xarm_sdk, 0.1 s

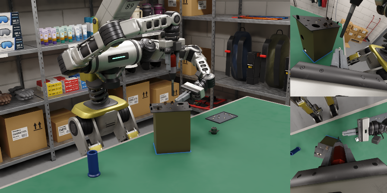R 344 118 1087, 0 0 -100, 9 100 0, 33. L 341 156 920, -8 -96 -29, -99 5 9, 2. Base. Camera 1397 -947 1420, -73 62 -30, 66 75 -4
right.set_servo_cartesian([343.6, 118.4, 1087.4, -179.8, 0.2, 175.1])
right.set_gripper_position(254)
left.set_servo_cartesian([340.8, 156.4, 920.4, 162.5, -72.5, -76.3])
left.set_gripper_position(15)
base.move(0.0, 0.0, 0.0)

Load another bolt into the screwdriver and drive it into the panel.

right.set_servo_cartesian([343.4, 118.3, 1088.1, -179.7, 0.2, 175.1])
right.set_gripper_position(176)
left.set_servo_cartesian([337.5, 141.1, 921.8, 179.4, -76.0, -94.1])
left.set_gripper_position(0)
base.move(-0.1, 0.0, 0.0)
